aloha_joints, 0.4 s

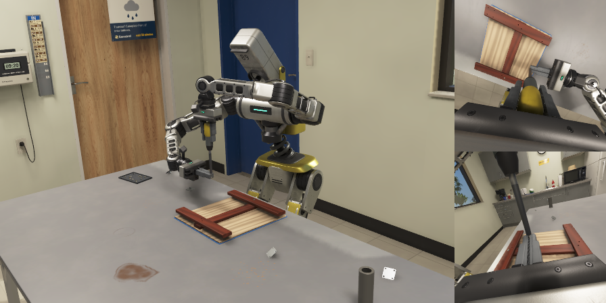R joints 59 45 -83 93 -15 40 -104, 439 -9 906, 0 100 -9, 100 0 0, 2. L joints 114 11 -93 80 -67 96 69, 440 1 1063, 0 0 -100, 0 -100 0, 34. Torso joints 359. Base. Camera 1685 1253 1529, -70 -65 -29, -67 74 -5
[1.995, 0.200, -1.618, 1.396, -1.173, 1.679, 1.210, 0.31, 1.029, 0.778, -1.441, 1.624, -0.262, 0.707, -1.821, 0.01, 0.359, 0.000, 0.000, 0.000]

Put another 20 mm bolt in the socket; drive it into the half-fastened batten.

[2.000, 0.199, -1.616, 1.399, -1.176, 1.677, 1.213, 0.22, 1.031, 0.779, -1.440, 1.626, -0.263, 0.706, -1.819, 0.15, 0.359, 0.000, 0.000, 0.000]
